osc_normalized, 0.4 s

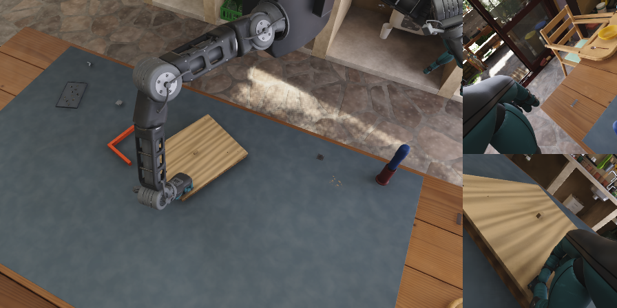R 80 -616 28, 5 10 -99, -28 96 8, 0, tips 18 38 106, 19 55 107, 6 45 64, -10 43 57. L 517 73 416, 0 0 -100, -100 0 0, 96, tips 15 12 123, 21 -106 124, 4 -106 125, -13 -107 122. Base. Camera 613 -894 1172, -39 38 -84, 70 72 0

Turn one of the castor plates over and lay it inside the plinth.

[0.005, 0.004, -0.021, 0.000, 0.000, 0.000, 1.00, 0.000, 0.000, 0.000, 0.000, 0.000, 0.000, 0.000, 0.000, 0.000, 0.000, 0.000, 0.000, 0.000, 0.000, 0.000, 0.000, 0.000, 0.000, -1.00, 0.000, 0.000, 0.000, 0.000, 0.000, 0.000, 0.000, 0.000, 0.000, 0.000, 0.000, 0.000, 0.000, 0.000, 0.000]
